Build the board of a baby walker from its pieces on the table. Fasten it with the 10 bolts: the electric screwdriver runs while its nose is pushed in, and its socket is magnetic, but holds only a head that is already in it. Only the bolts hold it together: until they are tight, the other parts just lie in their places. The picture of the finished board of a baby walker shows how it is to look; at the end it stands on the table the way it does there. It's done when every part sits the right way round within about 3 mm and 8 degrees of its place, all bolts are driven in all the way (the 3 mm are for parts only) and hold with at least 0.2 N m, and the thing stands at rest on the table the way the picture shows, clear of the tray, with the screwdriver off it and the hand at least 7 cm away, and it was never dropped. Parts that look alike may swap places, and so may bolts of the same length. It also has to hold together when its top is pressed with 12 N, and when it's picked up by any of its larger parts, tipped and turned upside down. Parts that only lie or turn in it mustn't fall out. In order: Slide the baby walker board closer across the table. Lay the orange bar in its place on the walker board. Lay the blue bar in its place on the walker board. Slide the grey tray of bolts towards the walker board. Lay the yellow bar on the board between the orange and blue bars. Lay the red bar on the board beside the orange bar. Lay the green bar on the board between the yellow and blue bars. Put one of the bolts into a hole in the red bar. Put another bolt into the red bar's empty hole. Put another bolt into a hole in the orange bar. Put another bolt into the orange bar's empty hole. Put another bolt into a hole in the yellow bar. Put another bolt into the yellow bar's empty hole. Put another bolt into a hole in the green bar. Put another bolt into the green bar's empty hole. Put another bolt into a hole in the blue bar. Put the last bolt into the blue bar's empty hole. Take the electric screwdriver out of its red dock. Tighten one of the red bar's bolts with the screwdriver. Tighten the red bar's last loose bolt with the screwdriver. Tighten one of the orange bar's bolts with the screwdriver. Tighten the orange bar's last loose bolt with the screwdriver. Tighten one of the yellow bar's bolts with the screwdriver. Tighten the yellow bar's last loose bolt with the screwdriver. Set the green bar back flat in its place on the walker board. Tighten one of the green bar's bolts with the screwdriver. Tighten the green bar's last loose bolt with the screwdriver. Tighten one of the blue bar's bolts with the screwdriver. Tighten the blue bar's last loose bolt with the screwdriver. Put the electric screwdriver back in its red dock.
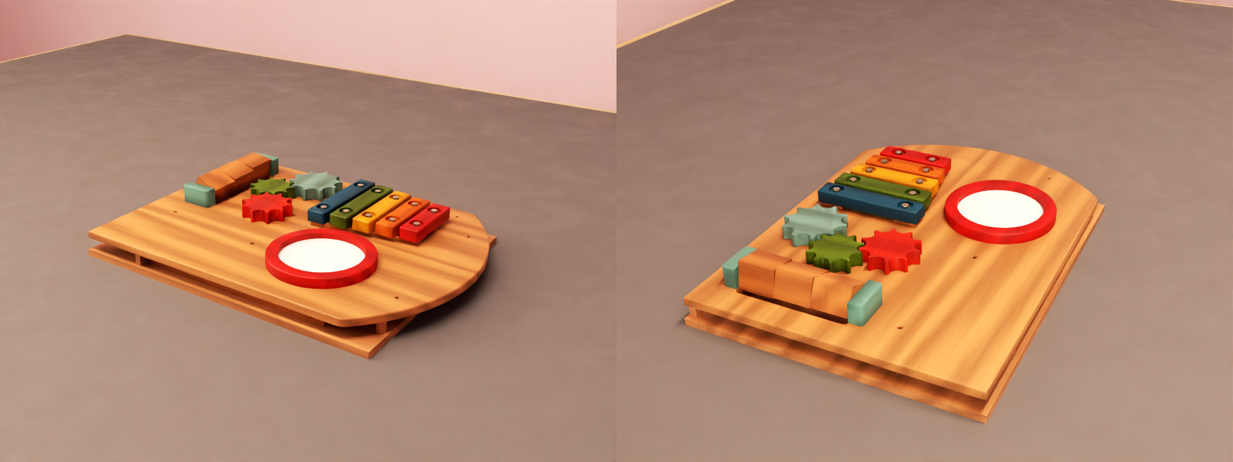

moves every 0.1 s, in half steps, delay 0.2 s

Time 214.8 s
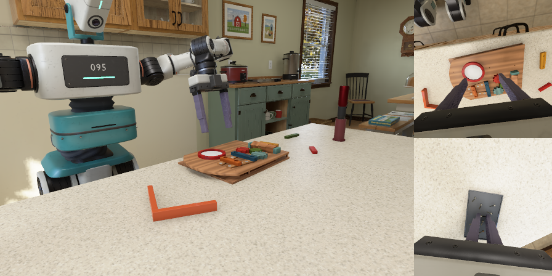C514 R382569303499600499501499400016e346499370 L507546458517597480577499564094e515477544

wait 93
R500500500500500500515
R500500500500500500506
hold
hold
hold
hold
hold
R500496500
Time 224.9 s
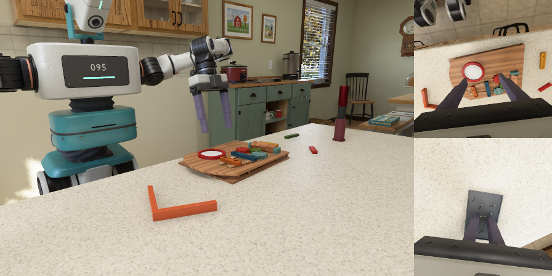C514 R382569303499600499501499400022e346499370 L507546458517597480577499564094e515477544

R500490500
R500484500
R502480501
R502480501
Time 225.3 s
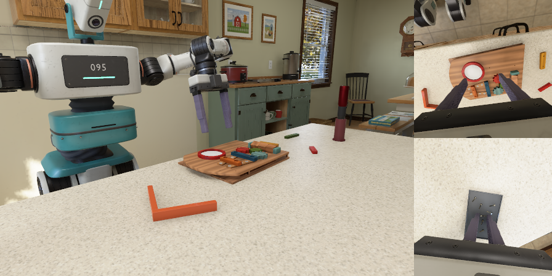C514 R382567303499600499501499400022e346498370 L507546458517597480577499564094e515477544

R500486500500500500540
R500494500500500500540
R502498501500500500540
R500500500500500500540
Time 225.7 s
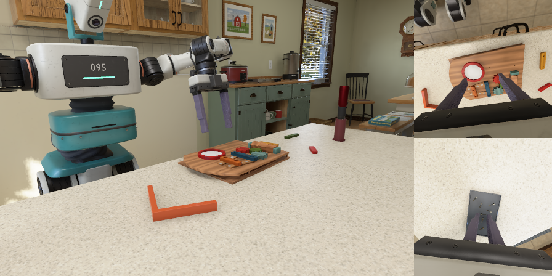C514 R382564303499600499501499400022e346497370 L507546458517597480577499564094e515477544

R500500500500500500540
R500500500500500500540
R500500500500500500540
R500500500500500500537
